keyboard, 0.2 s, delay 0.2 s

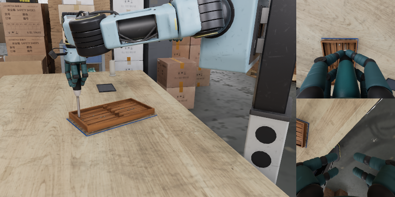R 144 132 1294, 0 100 0, 50 0 87, 30, tips 19 -23 109, 19 23 109, -19 23 109, -19 -23 109. L -265 247 897, 0 100 0, -62 0 78, 0, tips 20 7 129, 19 -10 131, -19 -5 129, -19 7 131. Base. Camera 411, 1 32 95, 100 -2 0

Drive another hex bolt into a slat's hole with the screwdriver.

L> f1 x1
